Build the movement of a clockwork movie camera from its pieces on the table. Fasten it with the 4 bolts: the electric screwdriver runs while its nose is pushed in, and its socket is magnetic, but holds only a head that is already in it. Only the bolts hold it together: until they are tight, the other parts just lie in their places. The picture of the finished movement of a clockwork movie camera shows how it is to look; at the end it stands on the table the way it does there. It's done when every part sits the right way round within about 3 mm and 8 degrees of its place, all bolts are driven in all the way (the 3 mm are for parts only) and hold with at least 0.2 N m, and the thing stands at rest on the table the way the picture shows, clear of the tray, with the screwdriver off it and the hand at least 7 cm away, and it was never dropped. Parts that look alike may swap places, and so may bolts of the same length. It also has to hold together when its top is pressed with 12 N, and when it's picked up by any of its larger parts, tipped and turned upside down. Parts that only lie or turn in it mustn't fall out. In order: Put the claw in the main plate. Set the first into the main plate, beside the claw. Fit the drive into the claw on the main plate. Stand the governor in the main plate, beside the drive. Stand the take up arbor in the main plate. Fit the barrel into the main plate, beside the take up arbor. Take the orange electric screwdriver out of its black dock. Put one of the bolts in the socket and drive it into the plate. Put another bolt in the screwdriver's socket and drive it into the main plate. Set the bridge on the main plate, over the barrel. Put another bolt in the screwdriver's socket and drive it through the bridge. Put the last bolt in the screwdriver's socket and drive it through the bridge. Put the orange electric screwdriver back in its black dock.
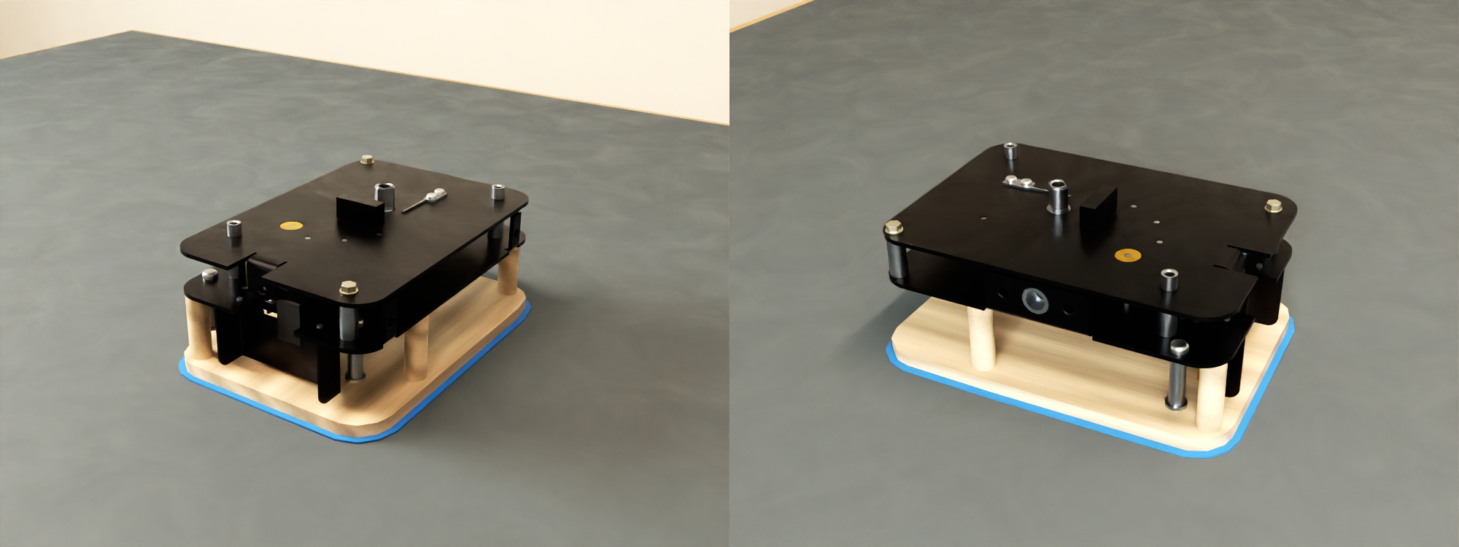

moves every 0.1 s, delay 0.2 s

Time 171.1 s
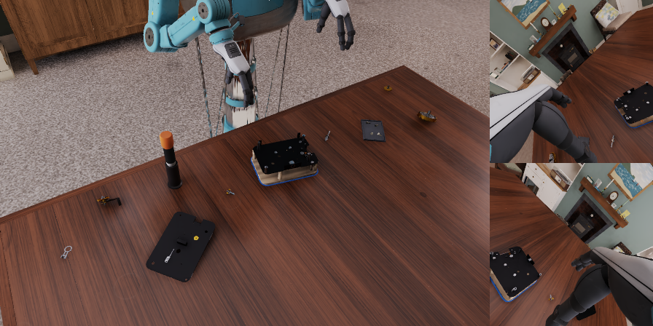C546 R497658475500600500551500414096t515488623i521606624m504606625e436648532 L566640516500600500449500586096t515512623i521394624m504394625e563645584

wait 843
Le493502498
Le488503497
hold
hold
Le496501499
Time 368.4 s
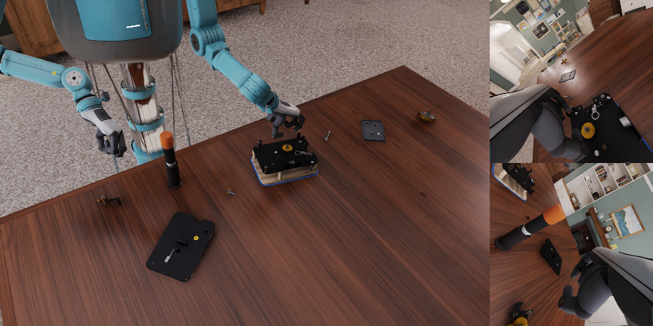C546 R405691442495589455585480450009t518530606i518564608m507543574e319627485 L537706483507599491413502451025t516481606i516426608m506456574e472652536

R462510515491488508500
R462510516491487509500e470490514
R462509516490487508500
R461509516491488508500
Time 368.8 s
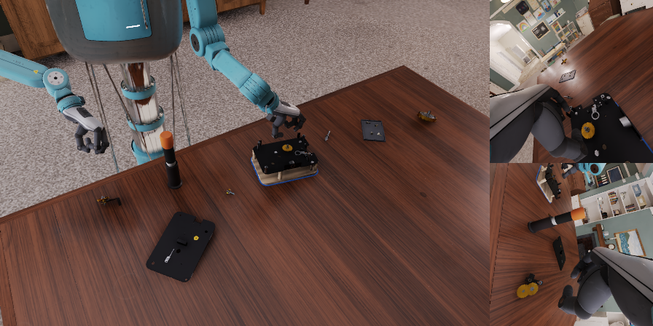C546 R388695448494581441594485470009t518530606i518564608m507543574e305624492 L537706483507599491413502451025t516481606i516426608m506456574e472652536

R460510515491488508500
R460510514490488508500
R460511514490488508500e478491520
R463511513491488508500
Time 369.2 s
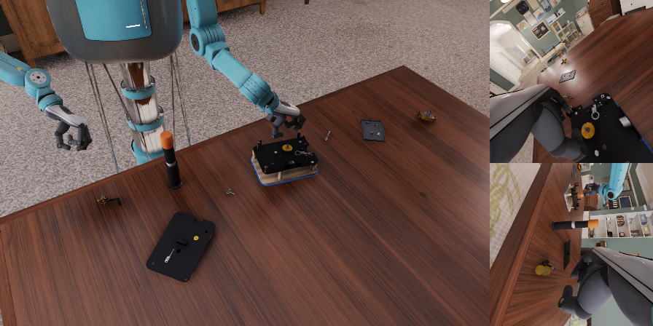C546 R371699454497571429599494490009t518530606i518564608m507543574e292620501 L537706483507599491413502451025t516481606i516426608m506456574e472652536

R468510512492489507500
R476507508494492505500
R485504505496495503500
R493501502
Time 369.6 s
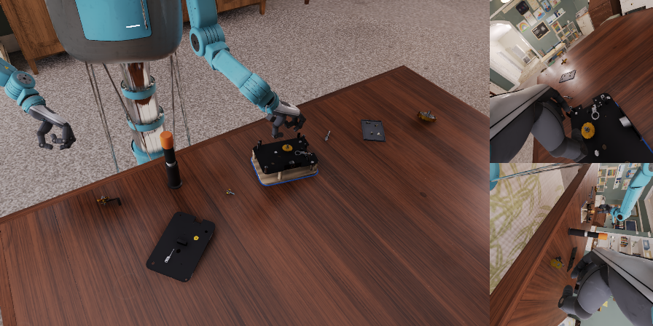C546 R357703459503562422600504506009t518530606i518564608m507543574e285617508 L537706483507599491413502451025t516481606i516426608m506456574e472652536

hold
hold
R500500500
hold
hold
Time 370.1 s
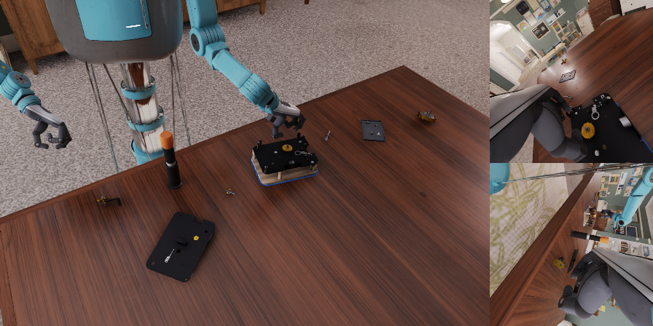C546 R355703460503561421600505508009t518530606i518564608m507543574e285616509 L537706483507599491413502451025t516481606i516426608m506456574e472652536

hold
B500499504
B501498515
B501495530
B502492544
B502490555
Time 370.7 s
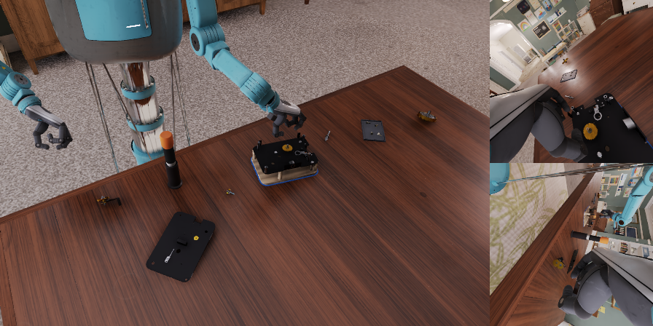C546 R358703458506561421599505511009t518530606i518564608m507543574e286616503 L539706487508599491415502448025t516481606i516426608m506456574e471652539

B503489563
B503488567
B503488568
B503489565
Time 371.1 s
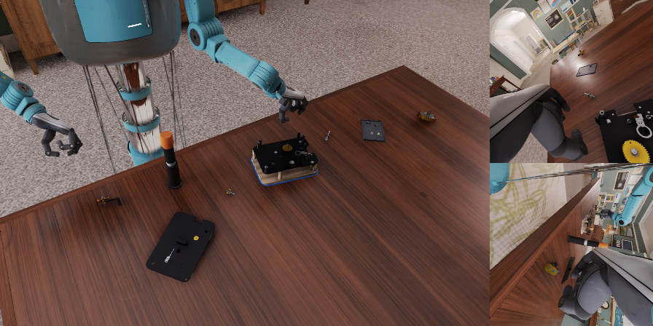C546 R371703450520561423596505528009t518530606i518564608m507543574e293616480 L544706510509599493425502433025t516481606i516426608m506456574e468652550

B503490557
B502492546
B501495533
B501497519
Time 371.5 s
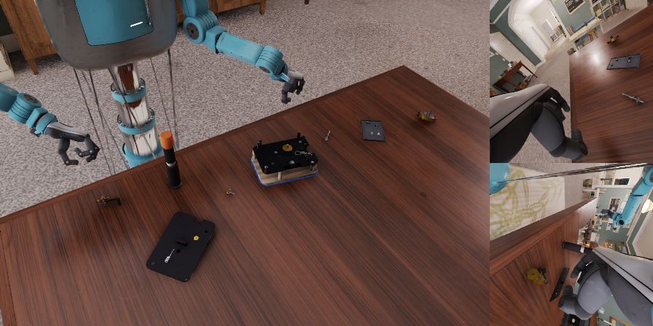C546 R387703444534561428589505546009t518530606i518564608m507543574e304616460 L545706536510599495439502420025t516481606i516426608m506456574e463652560

hold
hold
hold
hold
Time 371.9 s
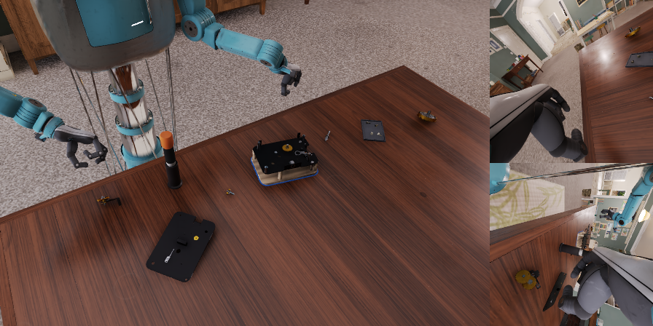C546 R391703443538561430586505551009t518530606i518564608m507543574e306616456 L545706543510599495443502418025t516481606i516426608m506456574e462652562

hold
hold
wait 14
R500503499
R501508498
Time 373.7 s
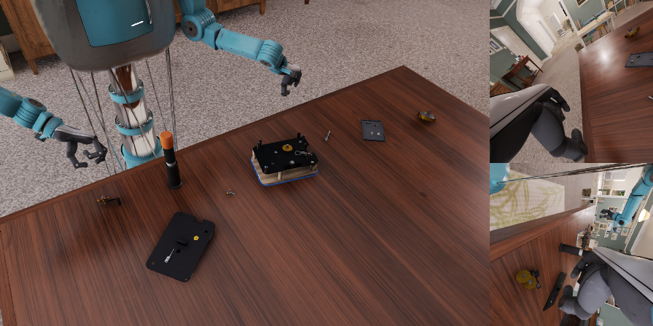C546 R391703443538561430586505550009t518530606i518564608m507543574e306616456 L545706543510599495443502418025t516481606i516426608m506456574e462652562

R502515496
R502522494
R502528493500501500500
R503531492
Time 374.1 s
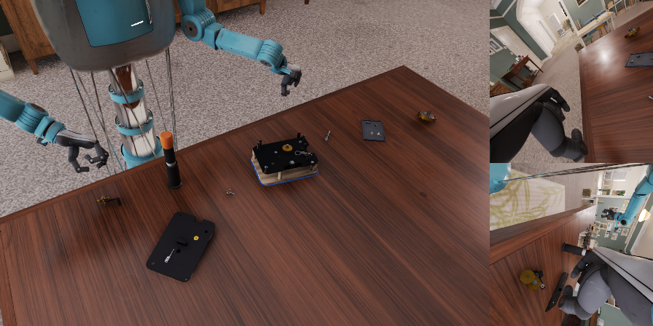C546 R392709441538561430586505551009t518530606i518564608m507543574e309620457 L545706543510599495443502418025t516481606i516426608m506456574e462652562

R503530492
R502525493500500501500
R503519493
R504514492
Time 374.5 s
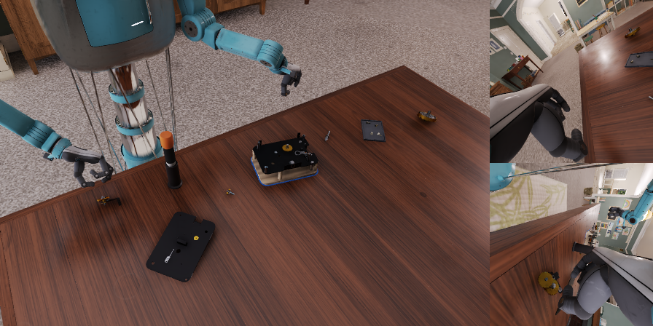C546 R393721438537561430586505550009t518530606i518564608m507543574e317628458 L545706543510599495443502418025t516481606i516426608m506456574e462652562

R504511492
R504509491
R504507492
R503504495
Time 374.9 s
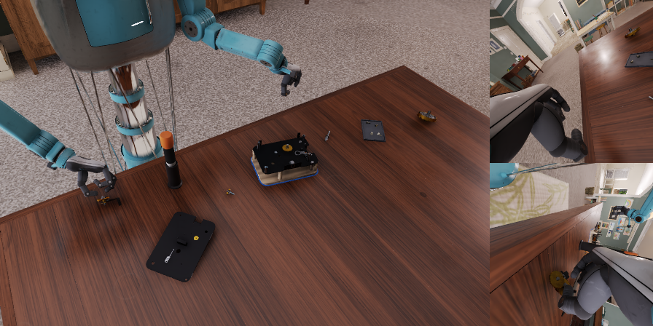C546 R395727434537561430586505550009t518530606i518564608m507543574e323631458 L545706543510599495443502418025t516481606i516426608m506456574e462652562

R501502497
hold
hold
hold
